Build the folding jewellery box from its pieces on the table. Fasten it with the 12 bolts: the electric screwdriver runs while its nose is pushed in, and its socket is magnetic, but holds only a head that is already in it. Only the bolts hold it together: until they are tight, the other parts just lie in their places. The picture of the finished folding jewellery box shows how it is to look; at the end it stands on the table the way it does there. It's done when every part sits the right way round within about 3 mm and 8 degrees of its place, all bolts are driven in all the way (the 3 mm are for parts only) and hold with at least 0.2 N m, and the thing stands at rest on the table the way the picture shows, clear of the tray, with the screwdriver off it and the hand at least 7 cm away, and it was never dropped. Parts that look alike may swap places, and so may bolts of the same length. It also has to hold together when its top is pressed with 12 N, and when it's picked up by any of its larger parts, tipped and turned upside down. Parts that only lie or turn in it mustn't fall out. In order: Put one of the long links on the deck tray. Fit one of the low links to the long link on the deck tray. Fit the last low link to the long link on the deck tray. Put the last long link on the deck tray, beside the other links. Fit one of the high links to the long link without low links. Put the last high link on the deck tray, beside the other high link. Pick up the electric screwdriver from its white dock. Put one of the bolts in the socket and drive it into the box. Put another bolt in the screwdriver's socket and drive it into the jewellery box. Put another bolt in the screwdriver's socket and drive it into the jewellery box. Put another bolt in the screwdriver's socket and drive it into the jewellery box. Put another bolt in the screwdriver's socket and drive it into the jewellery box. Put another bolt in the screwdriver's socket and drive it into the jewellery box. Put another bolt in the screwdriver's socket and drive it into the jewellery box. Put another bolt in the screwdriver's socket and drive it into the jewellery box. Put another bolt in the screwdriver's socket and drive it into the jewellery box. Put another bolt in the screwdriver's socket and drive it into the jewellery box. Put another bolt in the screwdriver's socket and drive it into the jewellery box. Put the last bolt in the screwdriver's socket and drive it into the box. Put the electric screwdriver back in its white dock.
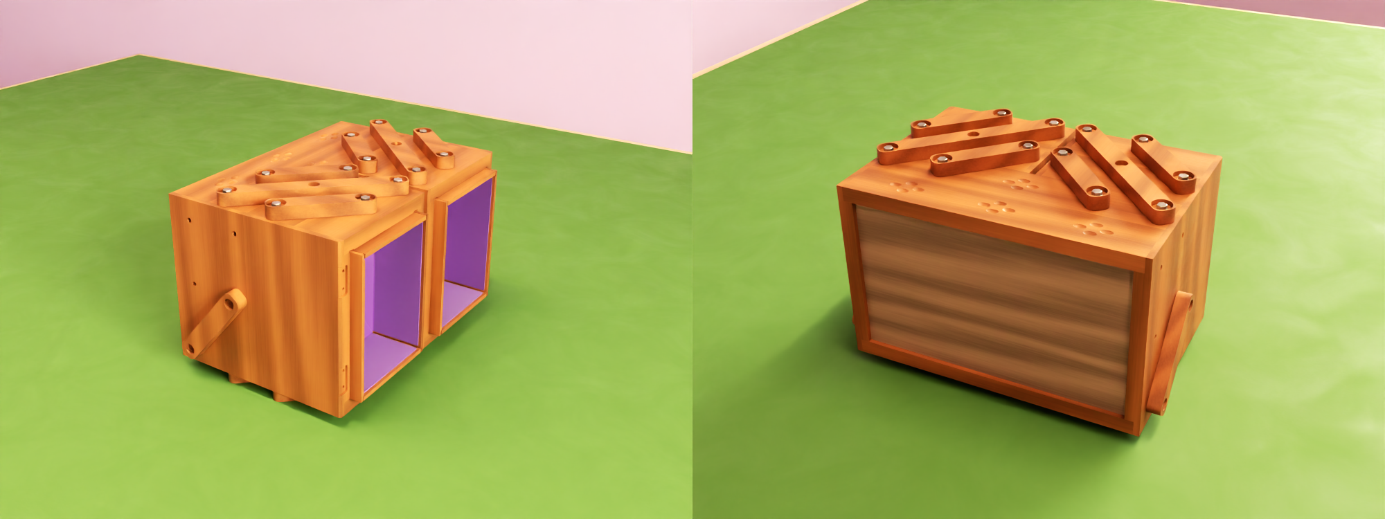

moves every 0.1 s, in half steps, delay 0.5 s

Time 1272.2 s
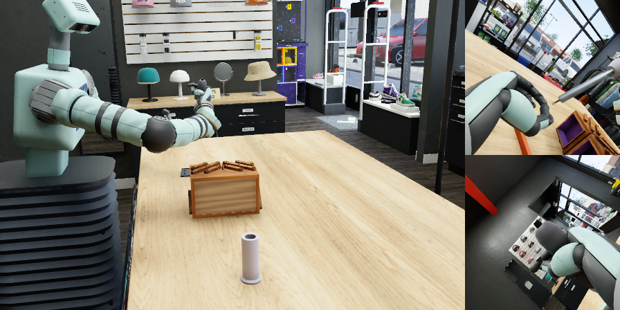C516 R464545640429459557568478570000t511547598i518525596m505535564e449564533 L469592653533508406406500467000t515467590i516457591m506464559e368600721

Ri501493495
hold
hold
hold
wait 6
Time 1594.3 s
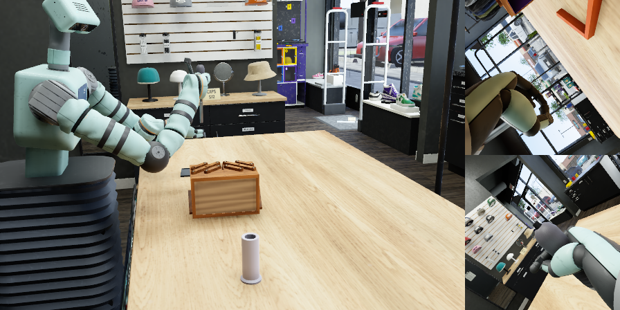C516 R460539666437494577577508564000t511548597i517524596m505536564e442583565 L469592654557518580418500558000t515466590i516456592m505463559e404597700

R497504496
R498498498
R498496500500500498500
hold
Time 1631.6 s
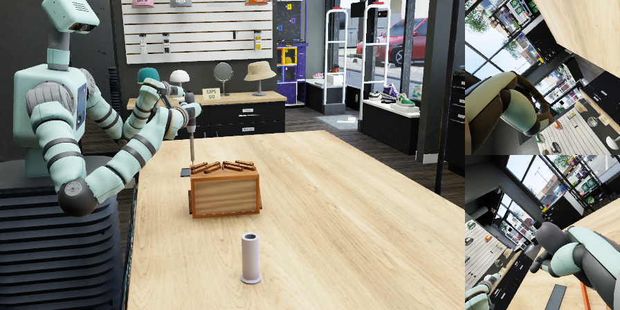C516 R463554589467494594594505534000t511548597i517524595m505536564e406593500 L441564723484517597401499484000t515466590i516457591m505464559e384603710

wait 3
R498498502
R497502505
R497506507
R497506507
R499504504498500500500
R498502502
R498502500
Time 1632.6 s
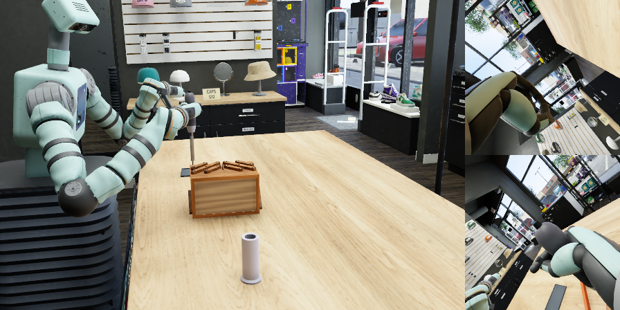C516 R463554590467494594594505534000t511548597i517524595m505536564e406593500 L441564723484517597401499484000t515466590i516457591m505464559e384603710

R496504501
R496502501
hold
hold
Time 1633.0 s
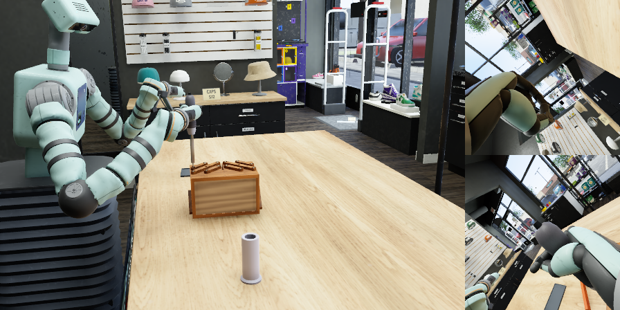C516 R463556591467494594594506534000t511548597i517524595m505536564e406594501 L441564723484517597401499484000t515466590i516457591m505464559e384603710

hold
hold
hold
hold
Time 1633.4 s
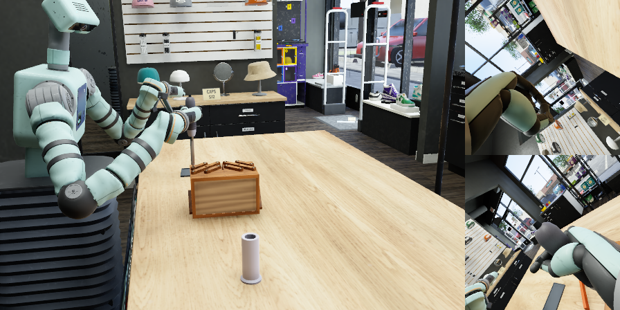C516 R463557591467495594594506534000t511548597i517524595m505536564e405594501 L441564723484517597401499484000t515466590i516457591m505464559e384603710

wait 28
R498498500
R498500500
R498502500
R496502501
R496502501
R498502500
R498504500
hold
hold
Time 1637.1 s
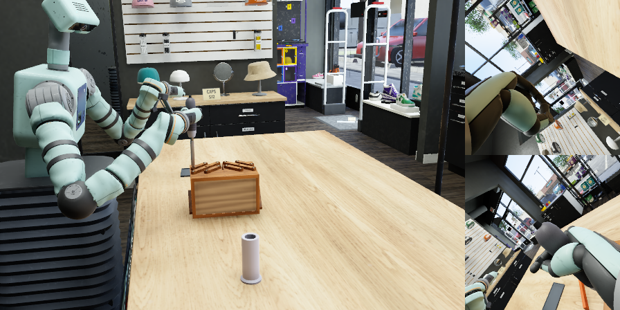C516 R463558591467494594594506534000t511548597i517524595m505536564e404595501 L441564723484517597401499484000t515466590i516457591m505464559e384603710

R500502500
hold
R498502500
hold
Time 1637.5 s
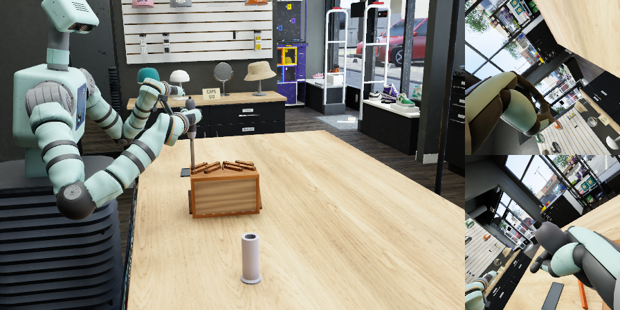C516 R463559591467495594594506534000t511548597i518524595m505536564e404595501 L440564723484517597401499484000t515466590i516457591m505464559e384603710

hold
hold
R498502500
hold
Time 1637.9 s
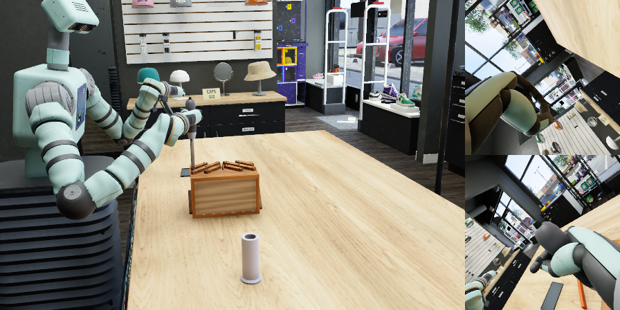C516 R463559591467496594594506534000t511548597i518524595m505536564e404595501 L441564723484517597401499484000t515466590i516457591m505464559e384603710

hold
hold
R500502500
hold
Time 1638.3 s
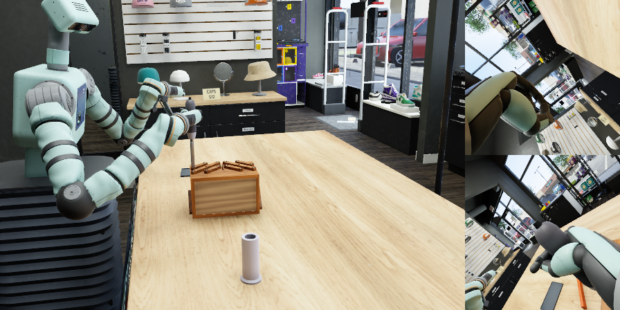C516 R463559591467496594594506533000t511548597i518524595m505536564e404595501 L441564723484517597401499484000t515466590i516457591m505464559e384603710

R498502500
hold
hold
hold
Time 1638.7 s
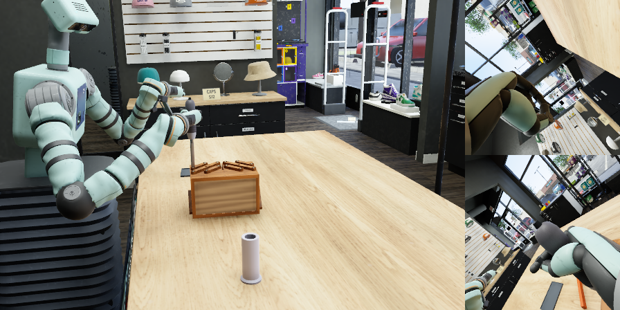C516 R463559591467496594594506534000t511548597i518524595m505536564e404595501 L441564723484517597401499484000t515466590i516457591m505464559e384603710

hold
R498502500
hold
R500502500
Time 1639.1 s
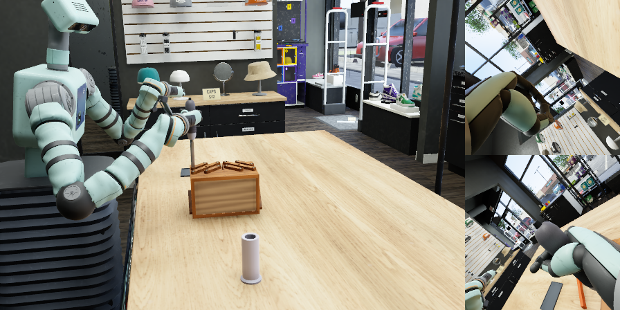C516 R463560591467496594594506534000t511548597i518524595m505536564e404595501 L441564723484517597401499484000t515466590i516457591m505464559e384603710

hold
hold
R498502500
hold
